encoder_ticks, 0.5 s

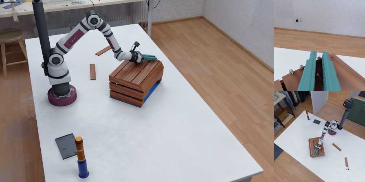R joints 5 42 115 152 58 -9, 591 -11 177, 95 8 -30, 8 -100 -2, 11. Camera -82 -1475 1144, 28 74 -61, 94 -35 2
2104,2522,3351,3774,2705,1948,11

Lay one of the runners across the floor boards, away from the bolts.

2110,2417,3342,3723,2532,1982,30
